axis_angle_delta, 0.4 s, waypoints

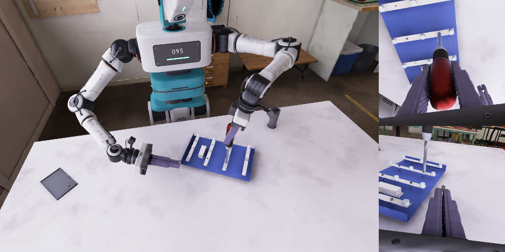R 488 -71 84, 25 95 -21, 97 -26 0, 2. L 482 142 194, -13 -24 -96, 87 -49 0, 34. Base. Camera 1037 -87 801, -73 10 -68, 17 98 -4

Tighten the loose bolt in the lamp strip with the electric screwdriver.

right position: 0.0 0.0 0.0; gripper: 0.0
left position: 0.1 0.3 -0.8; rotation: 0.83 0.56 -0.07 0.2; gripper: 2.5
